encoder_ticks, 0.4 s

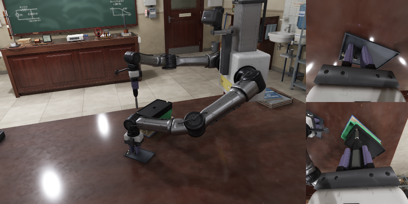R joints 91 2 -67 50 76 -108 39, 650 -10 297, 0 0 -100, 14 -99 0, 29. L joints 63 23 -58 53 58 -90 -88, 672 250 15, 0 2 -100, -93 37 0, 22. Torso joints 258. Base. Camera 592 1327 779, -3 -91 -41, -100 6 -6
3084,2065,1287,2620,2907,814,2489,29,2759,2304,1386,2650,2707,1024,1042,22,258,0,0,2048

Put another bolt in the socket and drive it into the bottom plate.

3086,2064,1287,2618,2907,813,2488,0,2759,2304,1386,2649,2707,1024,1042,15,258,0,0,2048
